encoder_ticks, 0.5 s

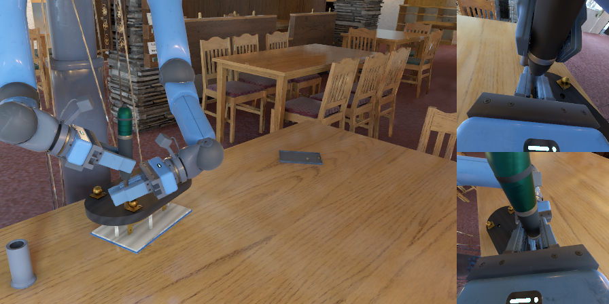R joints 11 12 93 62 -100 103, 527 -104 216, 11 86 -50, 99 -14 -2, 30. L joints -16 27 48 75 -80 78, 522 -126 139, -15 -95 -28, -99 15 2, 14. Torso joints 724. Base. Camera 1291 -403 573, -74 55 -38, 58 81 3
2172,2186,3104,2752,908,3218,30,1870,2352,2594,2905,1143,2938,14,724,0,0,2048

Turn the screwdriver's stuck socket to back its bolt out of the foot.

2185,2183,3097,2773,905,3203,0,1865,2321,2657,2891,1174,2983,0,725,0,0,2048
